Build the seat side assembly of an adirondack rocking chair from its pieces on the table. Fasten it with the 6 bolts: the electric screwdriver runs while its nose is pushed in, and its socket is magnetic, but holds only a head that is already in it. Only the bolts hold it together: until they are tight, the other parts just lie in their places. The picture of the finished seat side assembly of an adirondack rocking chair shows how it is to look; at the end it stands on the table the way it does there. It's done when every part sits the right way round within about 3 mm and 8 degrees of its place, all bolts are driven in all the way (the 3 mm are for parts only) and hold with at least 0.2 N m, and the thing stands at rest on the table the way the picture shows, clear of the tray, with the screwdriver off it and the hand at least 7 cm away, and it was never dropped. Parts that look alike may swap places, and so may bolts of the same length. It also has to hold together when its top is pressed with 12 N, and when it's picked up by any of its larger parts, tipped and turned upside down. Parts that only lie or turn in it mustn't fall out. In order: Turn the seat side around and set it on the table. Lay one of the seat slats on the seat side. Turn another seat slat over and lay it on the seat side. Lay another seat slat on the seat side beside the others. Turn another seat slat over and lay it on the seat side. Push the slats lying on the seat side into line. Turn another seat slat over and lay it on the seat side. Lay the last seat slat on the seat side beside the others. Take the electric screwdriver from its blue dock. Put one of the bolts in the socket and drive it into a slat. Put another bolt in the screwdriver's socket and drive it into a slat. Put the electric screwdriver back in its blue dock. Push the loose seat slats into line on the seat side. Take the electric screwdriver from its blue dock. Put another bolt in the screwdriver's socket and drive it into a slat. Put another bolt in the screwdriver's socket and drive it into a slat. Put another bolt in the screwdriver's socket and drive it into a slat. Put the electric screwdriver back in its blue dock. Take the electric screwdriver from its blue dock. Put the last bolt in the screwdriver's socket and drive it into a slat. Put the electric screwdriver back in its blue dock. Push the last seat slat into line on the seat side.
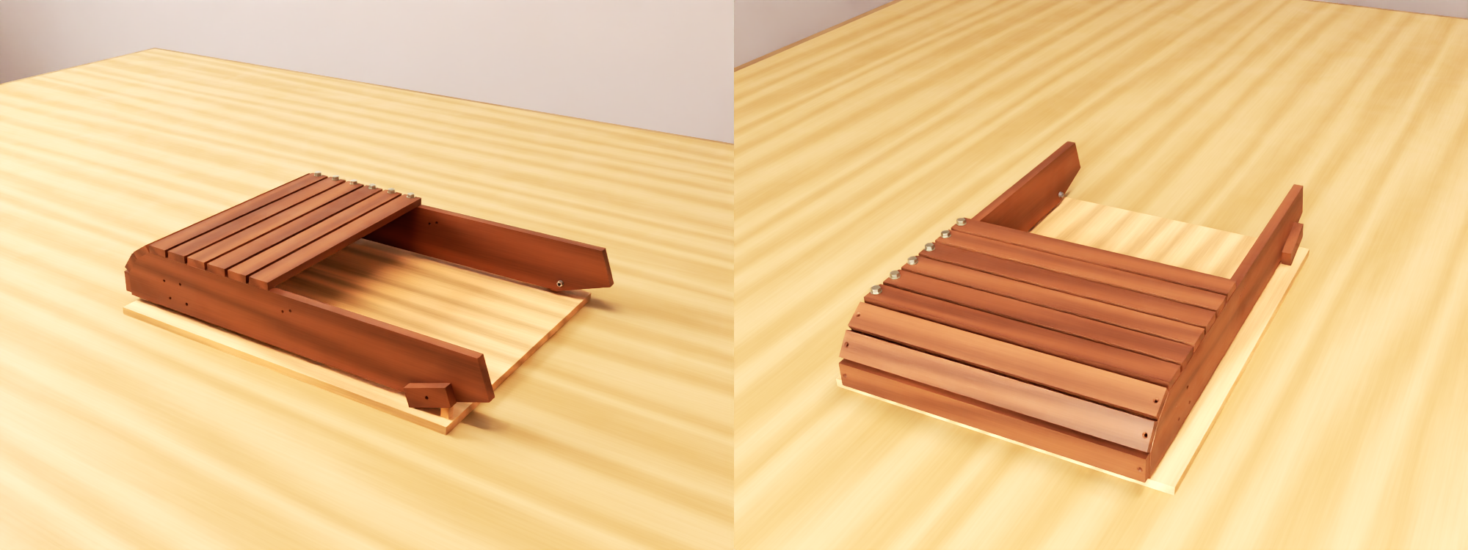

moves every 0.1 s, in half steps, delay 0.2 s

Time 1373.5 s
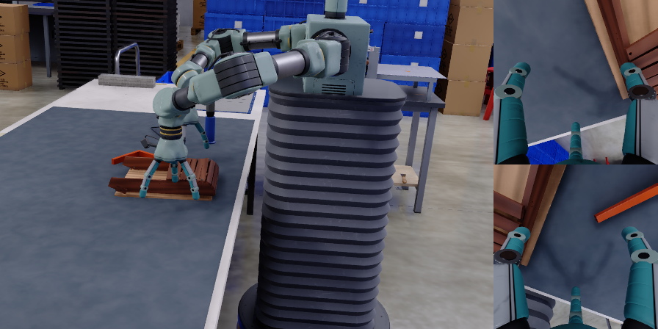C520 R454651701499600500501500600142t500418646i571541646m429541647e481569762 L454651606501600500501500600142t500581648i571459647m429459646e498561561

hold
L503496500t500505497
R504498502 L503498500
L504498499
R503498503 L503498497
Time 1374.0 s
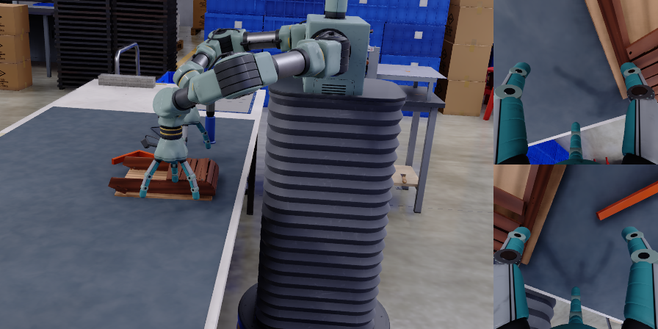C520 R455651701499600500501500600142t500418646i571541646m429541647e481569762 L454651606501600500501500600142t500582647i571459647m429459646e498561560

L503496497
R502496506 L502496496
R502496509 L501496494
R503494510 L501498494
R503496510t500499500 L501498494t500500501
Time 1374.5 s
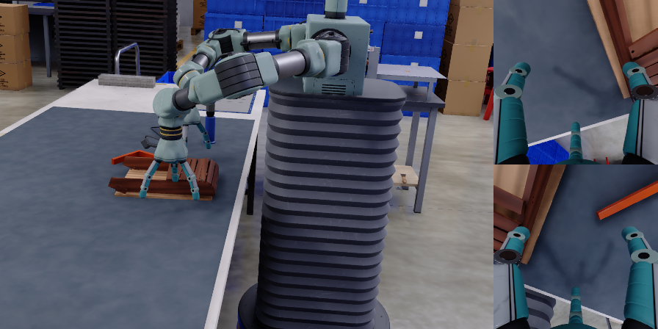C520 R455651701499600500501500600142t500417646i571541646m429541647e482569763 L454651605501600500501500600142t500584645i571459647m429459646e499561560

Rt500502501 Lt500497502
Rt500503501
L503498500t500497501
hold
hold
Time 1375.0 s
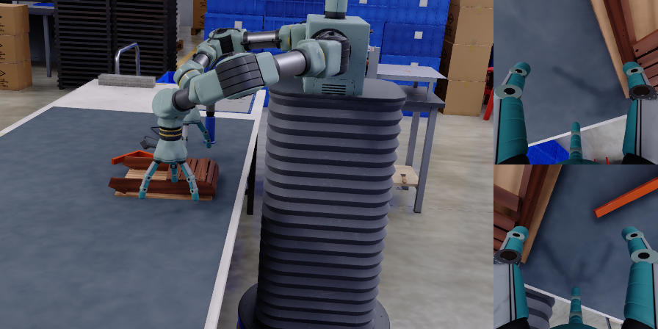C520 R455650702499600500501500600142t500418646i571541646m429541647e482569764 L454651604501600500501500600142t500582647i571459647m429459646e499561560

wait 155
R500496503 L501496502
R495498504 L497496503
R487498503 L490496503
R478498502 L483496504
R473498501 L478498505
R468498502 L480496504
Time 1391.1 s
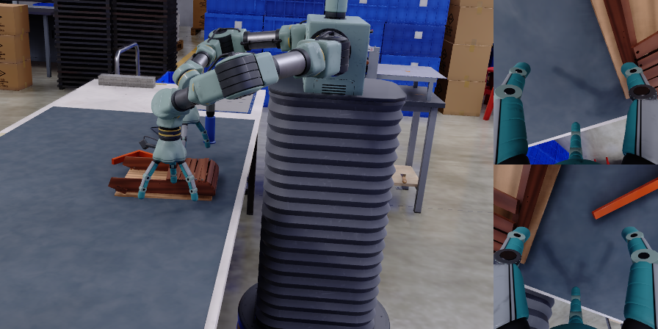C520 R453651702499600500501500600142t500418646i571541646m429541647e482569763 L453651605501600500501500600142t500582647i571459647m429459646e498561560

R470498501 L485496504
R477498500 L494496505
R486498499 L499496508
R495498497 L502496509
R501498494 L502496509
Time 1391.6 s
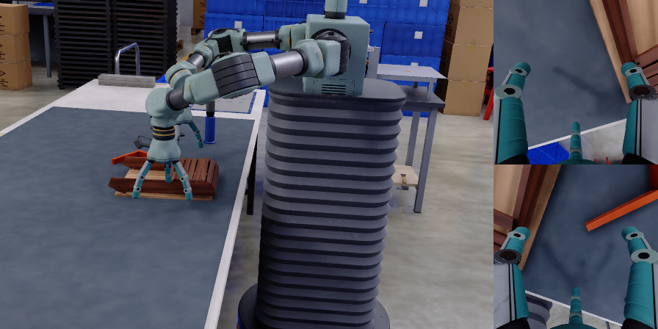C520 R448651702499600500501500600142t500418646i571541646m429541647e481569761 L450651605501600500501500600142t500582647i571459647m429459646e497562562

hold
R503496497 L502498506
R503496497 L502498506
R502496496
R502496496 L502496506
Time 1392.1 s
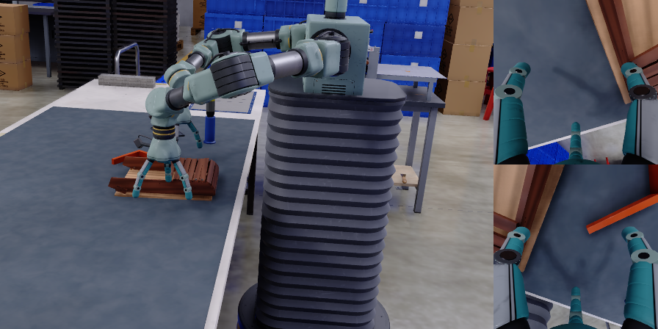C520 R447651701499600500501500600142t500418646i571541646m429541647e481569760 L450651606501600500501500600142t500582647i571459647m429459646e496562563

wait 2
L504496502
Rt500499500 Lt500502499
hold
Lt500503499
R503498500 Lt500503499
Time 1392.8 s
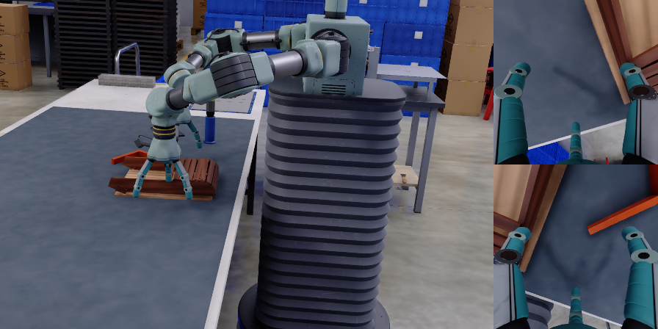C520 R447650701499600500501500600142t500419647i571541646m429541647e480569759 L450651607501600500501500600142t500581647i571459647m429459646e496562563

hold
hold
Rt500498499
hold
Lt500503498
Rt500497499
Lt500504498
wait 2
Rt500497499 Lt500504499
R506496501
R508496501 L503498503
R510496500
R510498502t500496498
R510498502
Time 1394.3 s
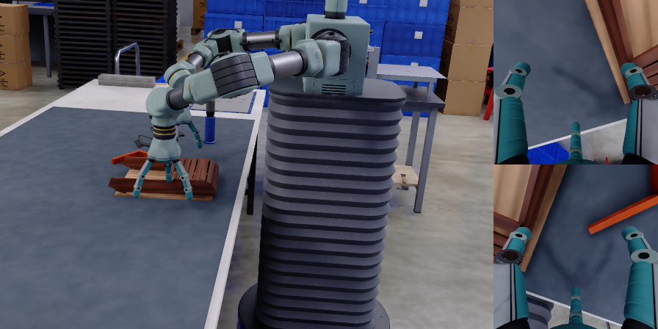C520 R448650701499600500501500600142t500419647i571541646m429541647e480569760 L450651606501600500501500600142t500582647i571459647m429459646e496562563

R510498502t500495498
R508498501 Lt500504498
R508498501 Lt500505498
R508498501 L504498502
L503498500
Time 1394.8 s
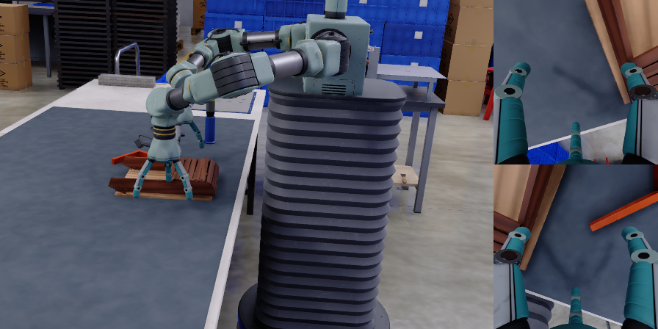C520 R449651701499600500501500600142t500418647i571541646m429541647e481569760 L450651606501600501501499600142t500581647i571459647m429459646e496562563

hold
L503498500
L502498499
R504496502 Lt500504499
L502498496
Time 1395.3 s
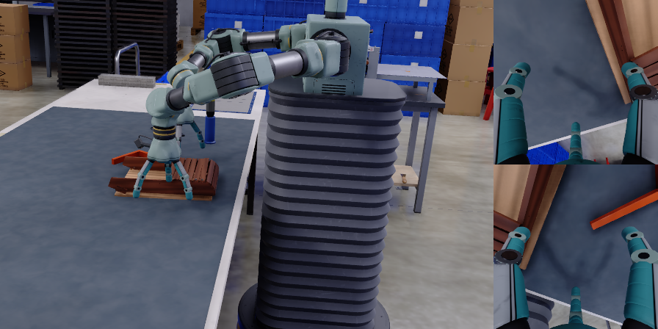C520 R450651701499600500501500600142t500418647i571541646m429541647e481569761 L450651606501600500501500600142t500583646i571459647m429459646e496562562

R503496507 L503496495
R502498509 L502496493t500502499
R502498512 Lt500501499
Rt500501500 Lt500498500
Rt500503501 Lt500497501
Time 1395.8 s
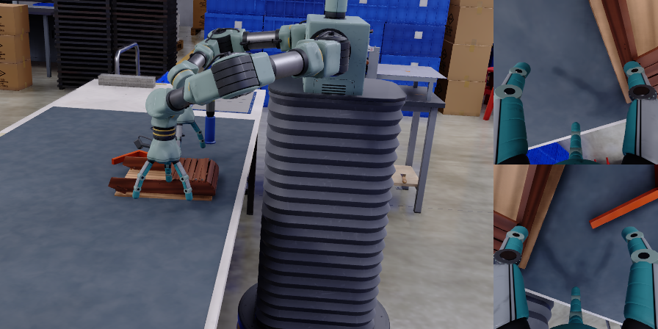C520 R450650702499600500501500600142t500415645i571541646m429541647e481569761 L450651605501600500501500600142t500586646i571459647m429459646e497562562

Lt500497501
Rt500502501
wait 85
R503494503 L503494500
R503488503 L501486502
R504476505 L501476502
R504462505 L501460502
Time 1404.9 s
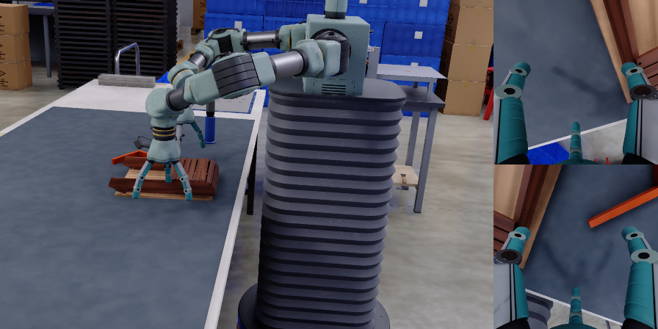C520 R450650702499600500501500600142t500418647i571541646m429541647e481569762 L450651605501600500501500600142t500582646i571459647m429459646e497561562

R503454507 L503452500
R503454507 L503454500
R505464506 L503464500
hold
L501488502
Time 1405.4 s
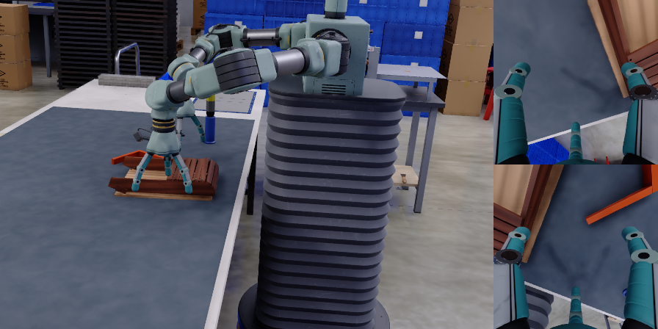C520 R450644703499600500501500600142t500418647i571541646m429541647e481564764 L450644604501600500501500600142t500582646i571459647m429459646e498558561

R501494502
R501496502
hold
hold
hold
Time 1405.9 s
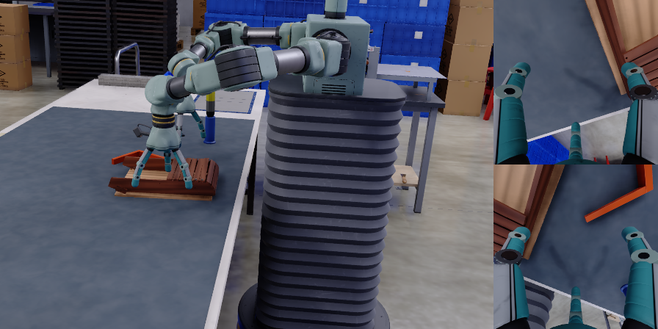C520 R450642703499600500501500600142t500418647i571541646m429541647e481563764 L450642604501600500501500600142t500582646i571459647m429459646e498557560

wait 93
R501496502
Re499512498 L503494500
hold
R504496502e498520501
hold
Re498520501 Le500522500
Le503524500
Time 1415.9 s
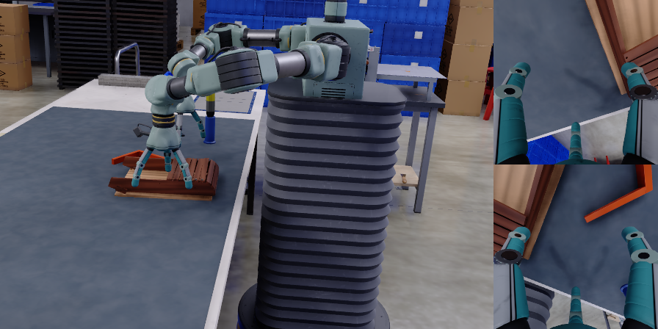C520 R450642703499600500501500600142t500418647i571541646m429541647e481565765 L450642604501600500501500600142t500582646i571459647m429459646e499559560

L503496503e503530500
Le503532500
Le503530500
R501496502 Le501528502
L501496502
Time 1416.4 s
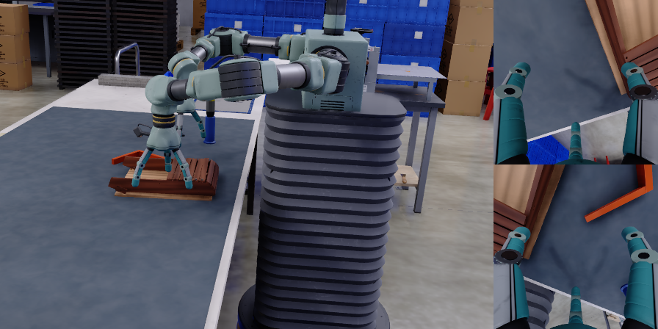C520 R450642703499600500501500600142t500418647i571541646m429541647e481569766 L450642604501600501501499600142t500582646i571459647m429459646e500564559

R501498502 Le500524503
hold
L501500502
hold
hold
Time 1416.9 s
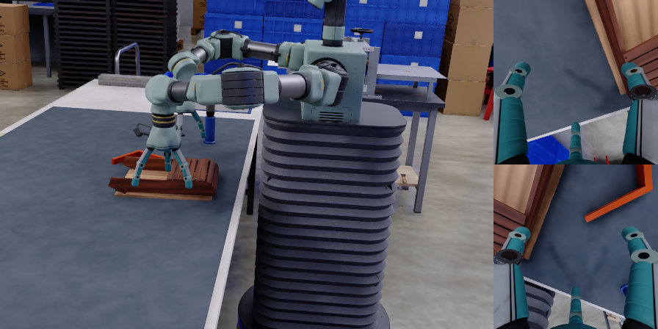C520 R450642703499600500501500600142t500418647i571541646m429541647e482571766 L450642604501600500501499600142t500582646i571459647m429459646e501568559

hold
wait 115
R504494502 L504494502
R505484503 L503482503
R507466505 L503466503
R506438508 L503440503
